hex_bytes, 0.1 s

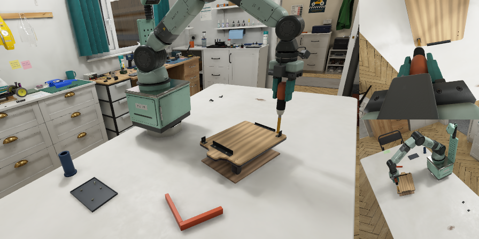R 341 269 733, 1 100 0, -59 0 81, 34. Camera 517, -3 41 91, 100 8 0

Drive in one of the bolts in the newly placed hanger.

8138147FD802800754BDA
